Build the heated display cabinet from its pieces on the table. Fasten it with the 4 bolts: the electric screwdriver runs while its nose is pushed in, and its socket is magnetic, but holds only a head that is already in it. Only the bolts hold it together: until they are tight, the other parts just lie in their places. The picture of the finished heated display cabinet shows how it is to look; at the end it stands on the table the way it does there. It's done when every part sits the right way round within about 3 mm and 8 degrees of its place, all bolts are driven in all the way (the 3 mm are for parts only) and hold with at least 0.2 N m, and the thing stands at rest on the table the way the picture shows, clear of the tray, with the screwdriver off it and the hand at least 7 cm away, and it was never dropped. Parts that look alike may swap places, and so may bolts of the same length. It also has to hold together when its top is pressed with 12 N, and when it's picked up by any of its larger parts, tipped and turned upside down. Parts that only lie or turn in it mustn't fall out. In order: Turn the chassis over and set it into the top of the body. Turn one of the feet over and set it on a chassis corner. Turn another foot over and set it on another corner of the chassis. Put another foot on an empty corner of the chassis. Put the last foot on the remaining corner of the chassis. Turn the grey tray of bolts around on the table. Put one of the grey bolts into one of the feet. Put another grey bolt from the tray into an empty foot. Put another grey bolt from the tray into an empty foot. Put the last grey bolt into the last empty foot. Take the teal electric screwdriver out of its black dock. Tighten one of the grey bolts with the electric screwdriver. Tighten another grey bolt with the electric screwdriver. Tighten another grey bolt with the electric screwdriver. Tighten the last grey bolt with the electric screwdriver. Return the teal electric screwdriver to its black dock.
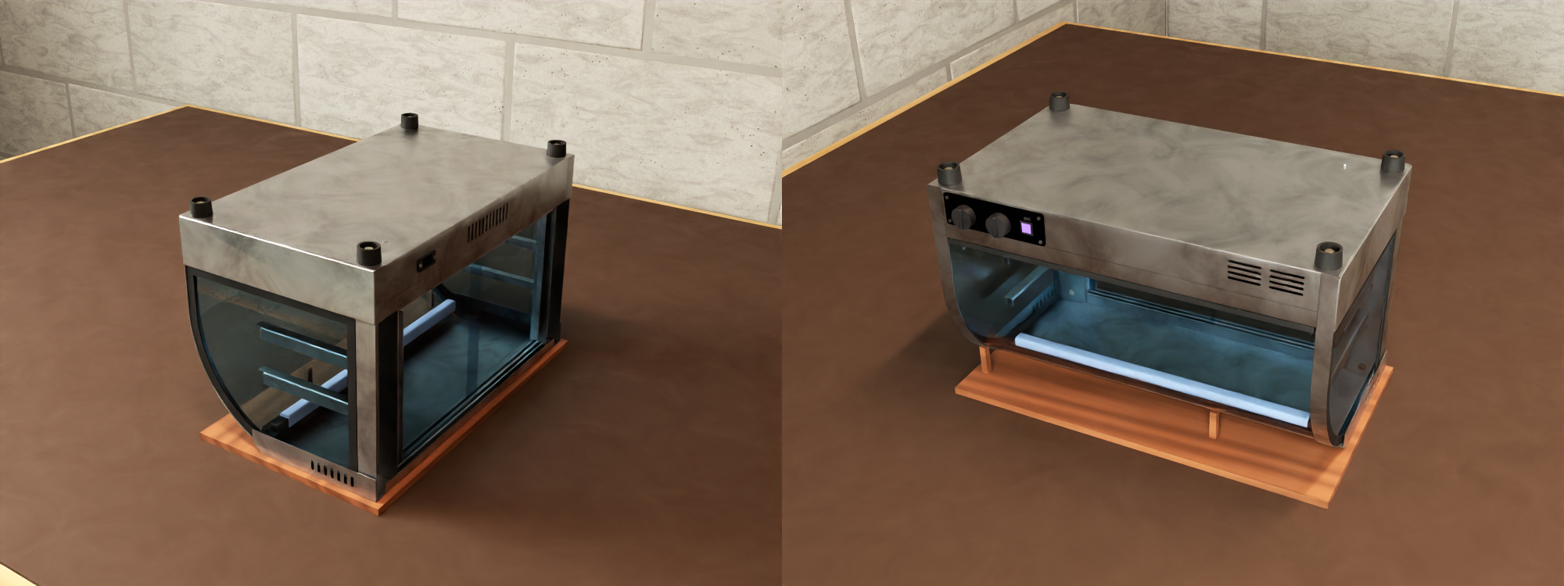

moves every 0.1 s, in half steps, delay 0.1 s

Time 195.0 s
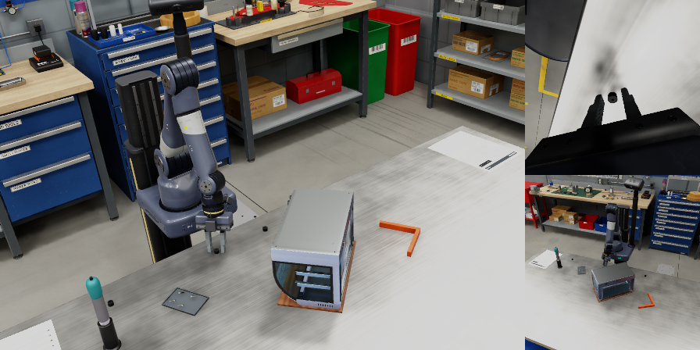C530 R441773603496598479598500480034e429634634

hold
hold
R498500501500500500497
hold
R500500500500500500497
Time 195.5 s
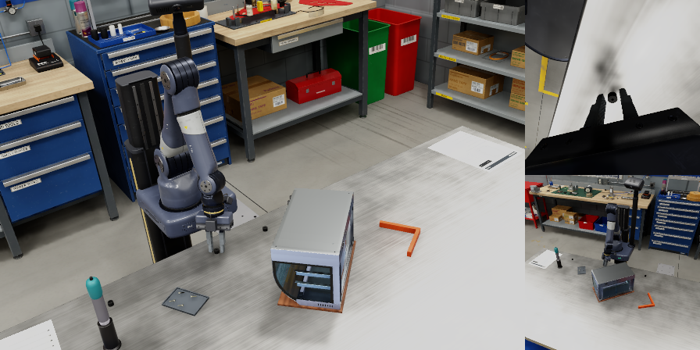C530 R441773603496598479598500480028e429634634

hold
R500500500500500500497
hold
R498500500500500498497
hold
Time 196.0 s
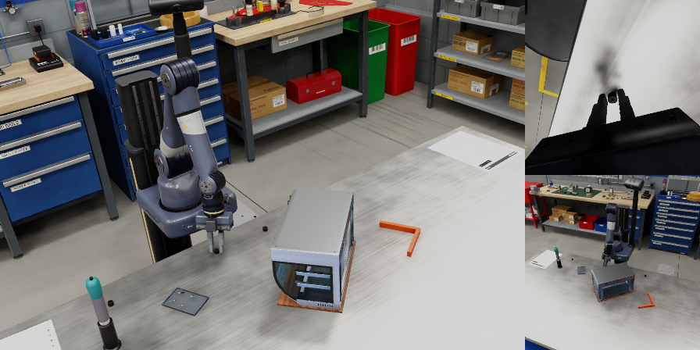C530 R441773603496598479598500480022e429634634

R498498500500500500497
hold
R500500500500500500497
hold
hold
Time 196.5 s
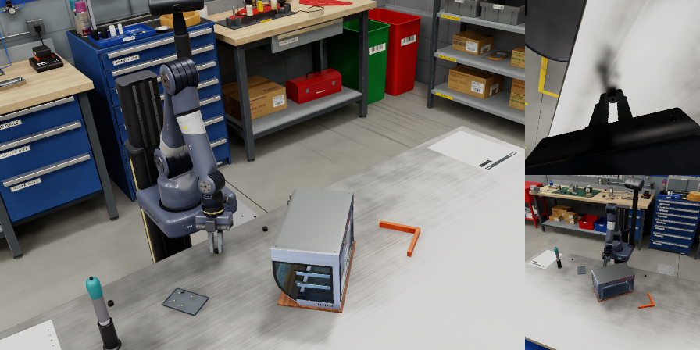C530 R441773603496598479598500480016e429634634

hold
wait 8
R496496499506500500500
R496494499513500499500
R498492500521500497500
R500494500528500495500
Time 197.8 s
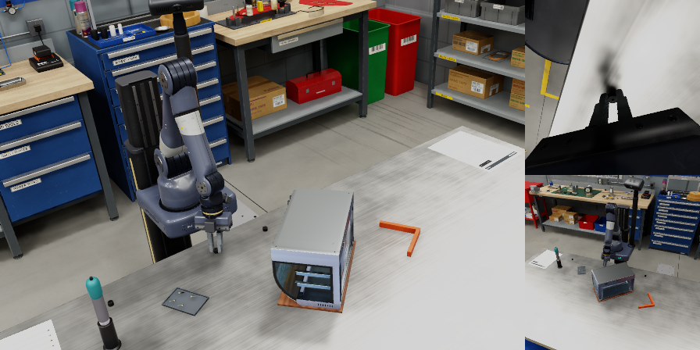C530 R440772603497599486598501480016e427634634

R500494498533500492500
R500496500537500493500
R500496500537500493500
R500496498535500492500
R500496498535500491500
